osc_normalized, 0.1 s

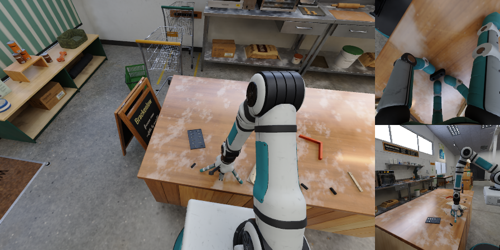R 418 60 0, 0 0 -100, 99 -15 0, 28, tips 0 -22 133, 111 -36 131, 13 18 133, -13 18 133, -111 -36 131. Base. Camera 17 199 900, 61 9 -78, 15 -99 0

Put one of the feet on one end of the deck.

[0.000, 0.000, 0.000, 0.000, 0.000, 0.000, 0.77, 0.000, 0.008, 0.000, 0.000, 0.000, 0.000, -0.003, -0.006, 0.000, 0.003, -0.006, 0.000, 0.000, 0.000, 0.000, 0.000, 0.000, 0.000]
